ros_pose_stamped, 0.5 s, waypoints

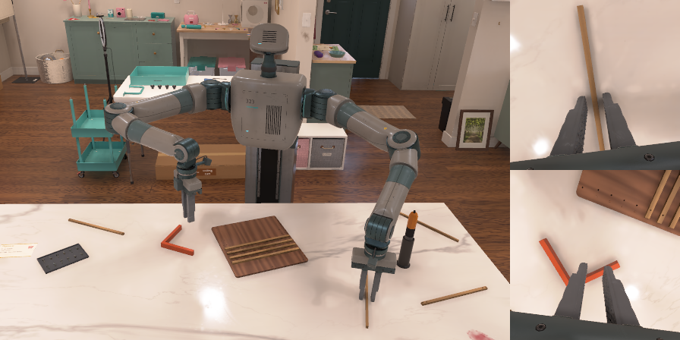R 565 -178 890, 0 0 -100, 71 70 0, 24. L 695 461 772, 0 0 -100, 0 -100 0, 25. Base. Camera 1861 317 1775, -87 -18 -45, -21 98 3
right_pose: {position: {x: 0.5652, y: -0.1781, z: 0.8895}, orientation: {x: 0.384, y: 0.923, z: -0.002, w: 0.001}}
right_gripper: {position: 0.0240}
left_pose: {position: {x: 0.6947, y: 0.4606, z: 0.7720}, orientation: {x: 1.000, y: 0.002, z: 0.001, w: 0.000}}
left_gripper: {position: 0.0245}
base: {forward: 0.0000, left: 0.0000, turn_left: 0.000}

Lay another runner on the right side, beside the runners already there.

right_pose: {position: {x: 0.5654, y: -0.1768, z: 0.8895}, orientation: {x: 0.385, y: 0.923, z: 0.002, w: -0.001}}
right_gripper: {position: 0.0290}
left_pose: {position: {x: 0.6949, y: 0.4606, z: 0.7708}, orientation: {x: 1.000, y: 0.002, z: 0.001, w: 0.001}}
left_gripper: {position: 0.0000}
